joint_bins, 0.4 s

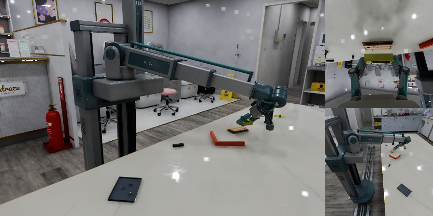R joints -26 77 147 161 34 -109 49, 573 388 74, -67 26 -70, -36 -93 0, 67. Torso joints 671. Base. Camera 1033 -630 425, -70 66 -27, 69 73 0

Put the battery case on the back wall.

123 124 123 123 129 133 128 155 128 128 128 128
